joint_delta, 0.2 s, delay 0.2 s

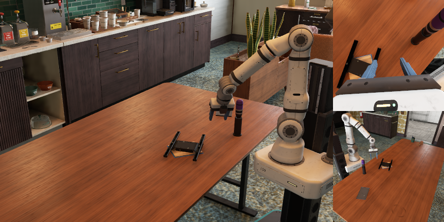R joints 56 -4 140 -37 38 94, 182 -330 154, -19 -38 -90, -86 51 -4, 66. Torso joints 380. Base. Camera 1498 866 930, -59 -71 -39, -77 64 0

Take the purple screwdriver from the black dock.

R526494469467644677500 B500500500
